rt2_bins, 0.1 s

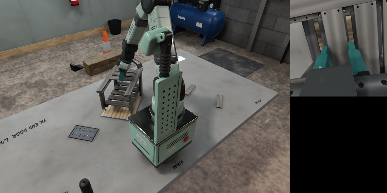R 434 -60 977, 23 18 -96, 63 -78 0, 37. Camera -491 473 1644, 63 -48 -61, -62 -79 -2

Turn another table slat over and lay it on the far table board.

0 128 128 127 131 125 128 182
